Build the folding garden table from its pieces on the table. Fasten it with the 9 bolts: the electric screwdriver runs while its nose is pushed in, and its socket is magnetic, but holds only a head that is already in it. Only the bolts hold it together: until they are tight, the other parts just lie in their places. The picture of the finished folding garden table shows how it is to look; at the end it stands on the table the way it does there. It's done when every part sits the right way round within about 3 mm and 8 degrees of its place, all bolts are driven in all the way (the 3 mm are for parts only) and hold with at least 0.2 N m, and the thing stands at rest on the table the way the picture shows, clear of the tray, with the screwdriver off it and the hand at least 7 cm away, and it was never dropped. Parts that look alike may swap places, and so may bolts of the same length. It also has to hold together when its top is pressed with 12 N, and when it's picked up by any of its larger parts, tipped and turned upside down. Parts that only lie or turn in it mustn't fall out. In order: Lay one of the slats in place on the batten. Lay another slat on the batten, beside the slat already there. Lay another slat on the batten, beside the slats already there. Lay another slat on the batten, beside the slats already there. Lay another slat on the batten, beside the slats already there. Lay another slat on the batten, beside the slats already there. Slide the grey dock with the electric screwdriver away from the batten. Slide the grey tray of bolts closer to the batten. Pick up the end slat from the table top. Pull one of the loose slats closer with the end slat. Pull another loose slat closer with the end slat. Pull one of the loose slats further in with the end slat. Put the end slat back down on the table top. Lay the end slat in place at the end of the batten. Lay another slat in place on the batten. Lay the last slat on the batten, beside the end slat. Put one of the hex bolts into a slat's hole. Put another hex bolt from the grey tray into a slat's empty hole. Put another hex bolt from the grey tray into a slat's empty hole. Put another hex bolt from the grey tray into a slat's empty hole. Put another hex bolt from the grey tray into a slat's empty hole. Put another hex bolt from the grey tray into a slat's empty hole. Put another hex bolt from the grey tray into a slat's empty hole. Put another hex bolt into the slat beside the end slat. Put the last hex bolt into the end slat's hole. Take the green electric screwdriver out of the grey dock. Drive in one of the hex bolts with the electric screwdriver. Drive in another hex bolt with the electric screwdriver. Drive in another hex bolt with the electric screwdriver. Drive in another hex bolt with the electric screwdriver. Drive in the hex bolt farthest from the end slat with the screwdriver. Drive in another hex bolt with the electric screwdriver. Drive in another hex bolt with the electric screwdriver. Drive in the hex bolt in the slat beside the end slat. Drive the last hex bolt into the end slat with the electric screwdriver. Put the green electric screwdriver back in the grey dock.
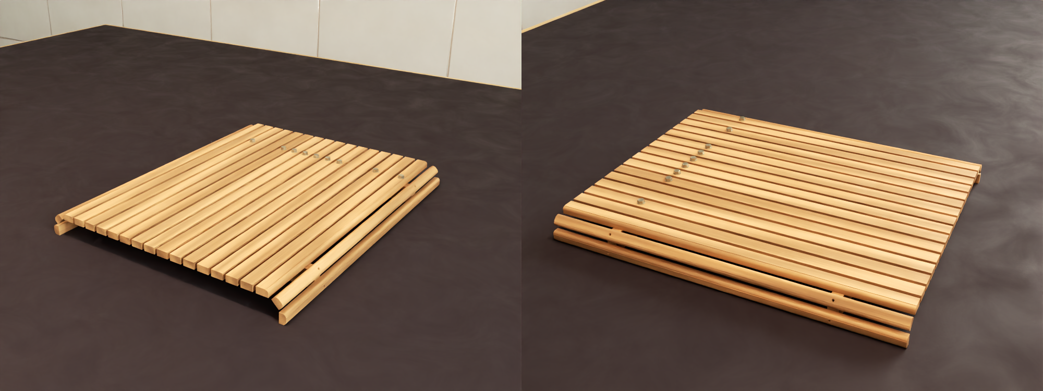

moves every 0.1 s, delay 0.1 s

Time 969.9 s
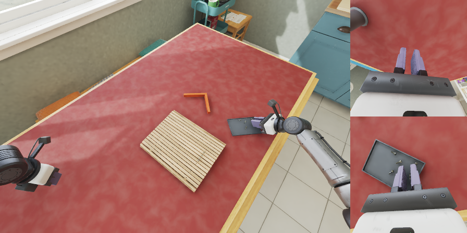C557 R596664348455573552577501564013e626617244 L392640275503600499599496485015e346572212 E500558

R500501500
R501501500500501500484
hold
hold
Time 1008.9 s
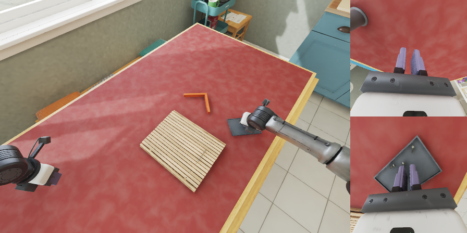C557 R587665346518592536590500455011e623599264 L392640275503600499599496485015e346572212 E500558

R500503500
R500501500
hold
R500500500500500500489
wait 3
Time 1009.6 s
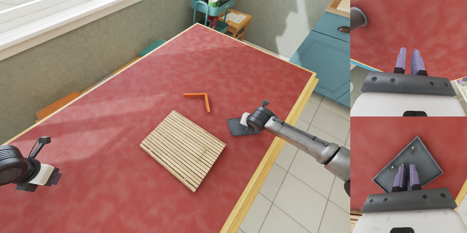C557 R587666346518592536590500456011e623600264 L392640275504600499599496485015e346572212 E500558

hold
hold
hold
hold
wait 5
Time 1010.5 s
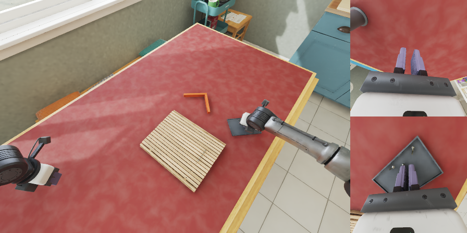C557 R587666346518592536590500456006e623600264 L392640275504600499599496485015e346572212 E500558

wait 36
R500498500
R500495500
R501491500500504501500
R502489499499510501500
R502488498497521503500
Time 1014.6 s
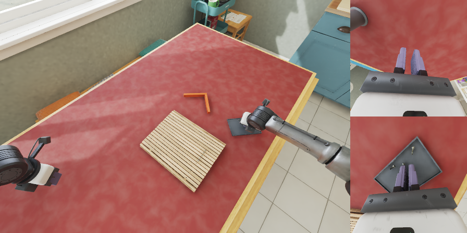C557 R588664346519592535588501452006e623599264 L392640275504600499599496485015e346572212 E500558

R502488497496531504500
R503491497496538503500
R504494496496542502500
R503498496497543500500e484503515
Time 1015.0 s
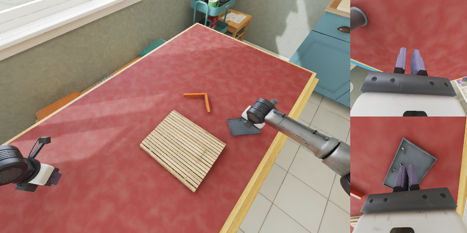C557 R588659345526594522563501422006e620599267 L392640275503600499599496485015e346572212 E500558

R503501496499541498500
R503505496500540496500
R503509495500539495500
R502512496500531494500
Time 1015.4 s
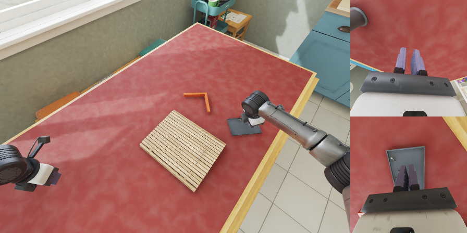C557 R590659344535594502507499400006e613601272 L392639275504600499599496485015e346572212 E500558

R501512498500522495500
R501510499500512497500
R501508499
R501506500
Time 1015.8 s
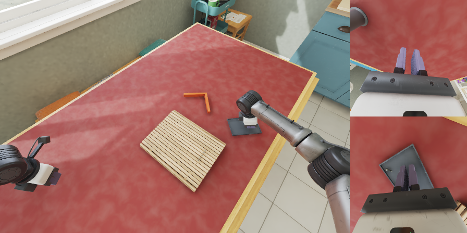C557 R591664343539591489473500404006e607605276 L392640275503600499599496485015e346572212 E500558

R500504500501500500500
hold
hold
hold
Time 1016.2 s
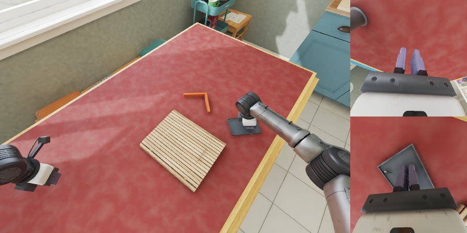C557 R591666343540591489472501404006e606605276 L392640275504600499599496485015e346572212 E500558

hold
hold
hold
R500500500500500500514
R500500500500500500506
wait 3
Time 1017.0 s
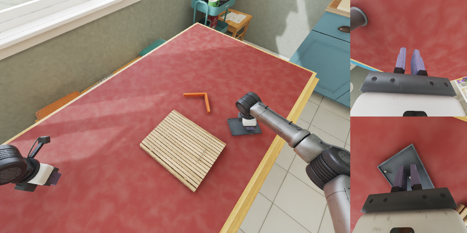C557 R591666343540591489472501404012e607605275 L392640275504600499599496485015e346572212 E500558

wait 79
R500498500
R500495500
R500490500501502501500
R500486500503507503500
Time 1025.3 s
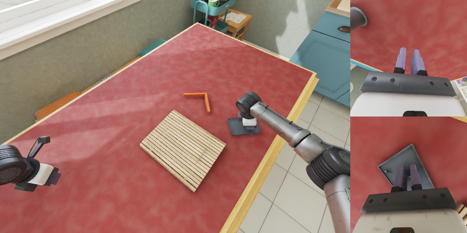C557 R591665343540591489472501404012e607605275 L392640275504600499599496485015e346572212 E500558

R501484500507514506500
R502484500511523509500
R503485499513532512500
R503486499514540516500e517499484
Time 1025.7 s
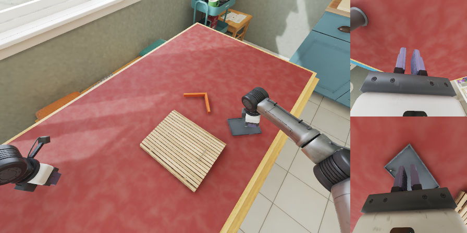C557 R591658343530595491454507412012e611604273 L392640275504600499599496485015e346572212 E500558

R503487499512543517500
R504488499510543518500
R503490499506541518500
R503491499503541519500
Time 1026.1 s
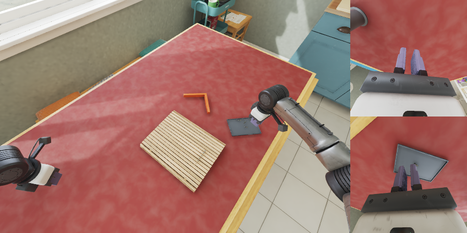C557 R593653343503600499411502455012e618605266 L392641275504600499599496485015e346572212 E500558

R503493499501541519500
R504495499498542520500
R504497499494541522500
R504500499492541523500e507507487
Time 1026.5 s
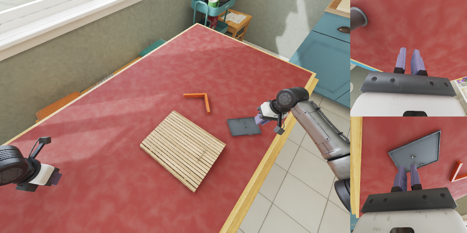C557 R595650342477597507404476513012e622608260 L392641275504600499599496485015e346572212 E500558

R504503499489540523500
R504505499486538524500
R504507499483536525500
R503510499481536526500
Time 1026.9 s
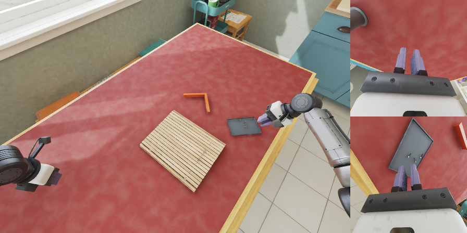C557 R597651341451586513440456566012e623612255 L392640275504600499599496485015e346572212 E500558

R503511499478534526500
R503512499477530526500
R503511499477526525500
R502511499478522523500
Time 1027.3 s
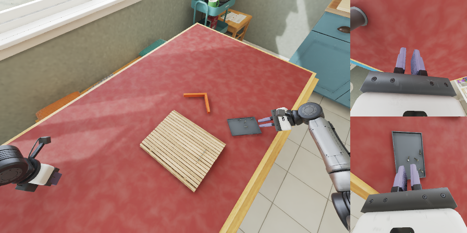C557 R599656341427566519501474597012e620619252 L392640275504600499599496485015e346572212 E500558

R502508500482517518500
R501506500488511512500
R501503500493506507500
hold
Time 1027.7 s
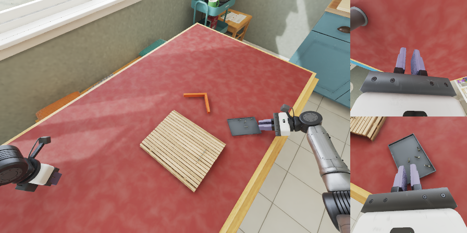C557 R599659340418553522525499597012e618621252 L392640275503600499599496485015e346572212 E500558

R500500500
hold
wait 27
R499500500
R496501501
